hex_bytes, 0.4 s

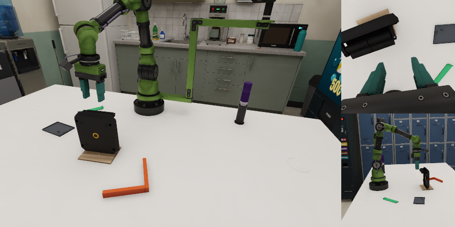R -281 273 645, -6 100 1, -95 -6 31, 54. Camera 468, 1 47 89, 100 -3 0

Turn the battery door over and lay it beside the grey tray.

687BD68C18307EBA026C3
